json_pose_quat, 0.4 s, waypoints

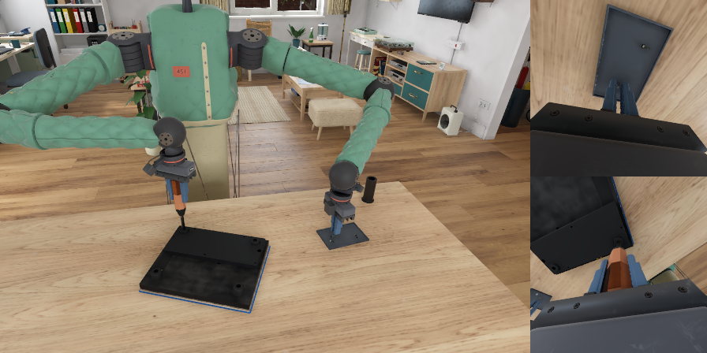R 644 -69 177, 0 0 -100, -53 -85 0, 32. L 712 423 34, 0 0 -100, 98 18 0, 8. Base. Camera 1530 20 758, -84 17 -51, 19 98 1
{"right": {"position": [0.644, -0.069, 0.177], "rotation": [0.001, -0.961, 0.276, -0.002], "gripper": 0.032}, "left": {"position": [0.712, 0.423, 0.034], "rotation": [0.003, -0.639, -0.769, 0.000], "gripper": 0.008}, "base": [0.000, 0.000, 0.000]}

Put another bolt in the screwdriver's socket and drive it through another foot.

{"right": {"position": [0.644, -0.070, 0.173], "rotation": [0.001, -0.961, 0.278, -0.002], "gripper": 0.000}, "left": {"position": [0.713, 0.424, 0.018], "rotation": [0.003, -0.666, -0.746, 0.001], "gripper": 0.009}, "base": [0.000, -0.001, 0.000]}
